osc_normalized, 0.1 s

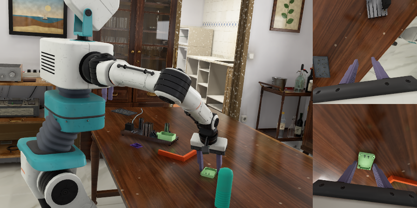R 460 -387 778, 40 24 -88, -53 85 -1, 59. L 389 400 907, 0 0 -100, -86 -50 0, 49. Base. Camera -438 -1248 1292, 57 80 -21, 82 -57 7

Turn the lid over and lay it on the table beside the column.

[0.001, 0.000, 0.003, 0.000, 0.000, 0.000, 0.38, 0.000, 0.000, 0.000, 0.000, 0.000, 0.000, 0.23, 0.000, 0.000, 0.000]
